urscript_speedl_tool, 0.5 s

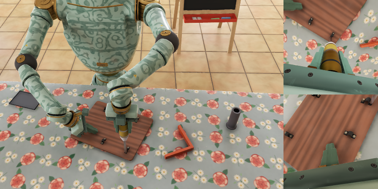R -223 987 755, 60 79 16, 27 0 -96, 0. L -79 840 650, 0 100 -1, 100 0 -8, 37. Base. Camera 1012, -1 71 71, 100 1 0

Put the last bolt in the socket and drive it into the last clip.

speedl(in_tool([0.000, 0.000, 0.000, 0.00, 0.00, 0.00]), a=5) # right
rq_move(254) # right
speedl(in_tool([0.000, 0.000, 0.000, 0.00, 0.00, 0.00]), a=5) # left
rq_move(193) # left
set_base([0.000, 0.000, 0.000])
